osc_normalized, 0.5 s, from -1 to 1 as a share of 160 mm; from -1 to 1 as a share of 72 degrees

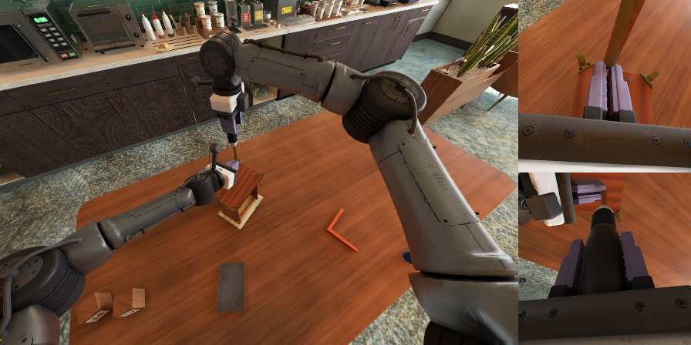R 623 -150 439, 1 1 -100, 73 -69 0, 34. L 619 -132 261, 51 -77 -38, -83 -56 0, 3. Base. Head -27 54. Camera 225 -33 762, 52 -27 -81, -45 -89 0

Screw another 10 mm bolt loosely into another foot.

[0.004, 0.002, -0.032, 0.000, 0.000, 0.000, 1.00, 0.007, -0.018, -0.011, -0.088, -0.060, 0.000, 0.88, 0.000, 0.000, 0.000, 0.000, 0.000]
